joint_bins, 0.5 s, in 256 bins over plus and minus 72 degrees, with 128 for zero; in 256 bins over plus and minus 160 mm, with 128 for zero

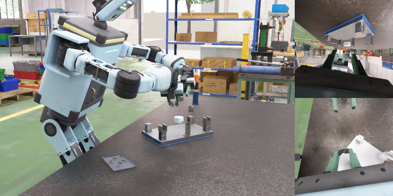R joints 94 22 -83 98 -97 58 -25, 467 60 151, 0 58 -81, 99 9 7, 30. L joints 94 62 -90 95 -35 53 83, 484 211 164, -1 -88 -48, 99 -7 12, 45. Torso joints 439. Base. Camera 786 -1574 558, -26 94 -22, 96 27 0

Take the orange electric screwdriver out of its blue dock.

140 135 111 151 120 156 107 0 142 141 130 120 104 155 117 121 128 128 128 128
